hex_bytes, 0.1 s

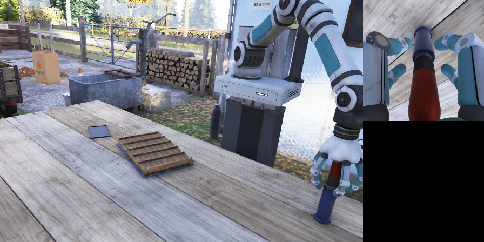R 458 407 648, 0 100 -2, -71 -1 -70, 63, tips 0 -40 147, 38 -12 146, 23 32 146, -23 32 146, -37 -12 146. Base. Camera 1293, 2 34 94, 100 -5 0

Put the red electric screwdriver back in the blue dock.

800800800800800800987800800800800800800800800800800800800800800800800800800
